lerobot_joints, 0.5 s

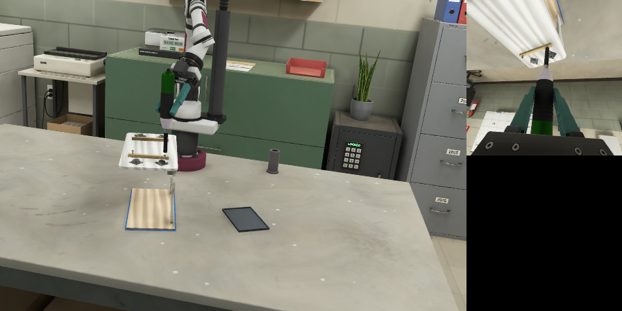R joints -20 9 103 -54 43 52, 492 75 333, 68 -19 -71, 26 97 0, 35. Camera 1778 473 669, -94 -15 -32, -19 98 9
{"j1.pos": -20.3, "j2.pos": 8.9, "j3.pos": 103.1, "j4.pos": -54.0, "j5.pos": 42.8, "j6.pos": 52.3, "grip.pos": 44}

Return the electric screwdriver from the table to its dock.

{"j1.pos": -20.4, "j2.pos": 8.4, "j3.pos": 102.4, "j4.pos": -53.4, "j5.pos": 43.8, "j6.pos": 51.0, "grip.pos": 0}
